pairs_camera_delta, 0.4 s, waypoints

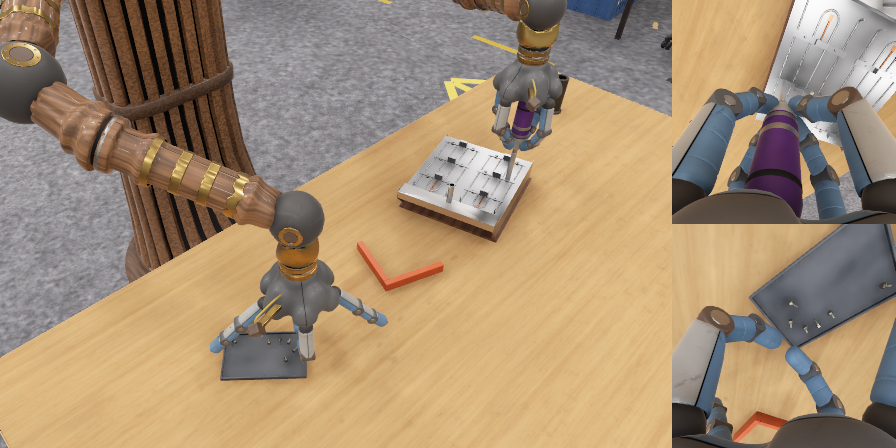R -60 201 1016, -1 74 68, -20 -66 72, 13, tips 0 -16 163, 146 0 157, 0 16 163, -144 0 160. L 385 -181 1233, 3 76 65, -82 40 -42, 19, tips 0 20 177, 21 0 178, 0 -18 177, -17 1 178. Base. Camera 1630, 0 -74 -68

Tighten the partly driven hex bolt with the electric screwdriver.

R: position x=+0 y=+0 z=+0 grip=-1 thumb thumb_x=+0 thumb_y=+0 thumb_z=+0 index index_x=+0 index_y=+0 index_z=+0 middle middle_x=+0 middle_y=-1 middle_z=+0 ring ring_x=-3 ring_y=+0 ring_z=-3 | L: position x=-2 y=-15 z=-10 rotation rx=-0.1 ry=+0.0 rz=+0.1 grip=-15 thumb thumb_x=+3 thumb_y=-17 thumb_z=-10 index index_x=-29 index_y=+4 index_z=-19 middle middle_x=+5 middle_y=+24 middle_z=-16 ring ring_x=+20 ring_y=-3 ring_z=-12 | base forward=+0 left=+0 turn_left=+0.0
